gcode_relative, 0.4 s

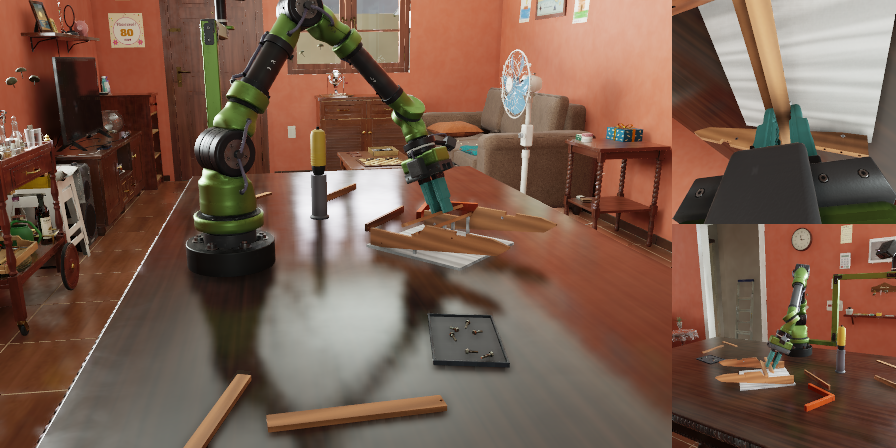R 441 74 71, 27 -32 -91, -58 69 -42, 17. Camera 73 -1130 382, 11 96 -27, 99 -12 -2

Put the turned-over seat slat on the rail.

G91 G1 X0.2 Y-1.6 Z-12.2 A0.4 B0.3 C0.1 S0.0
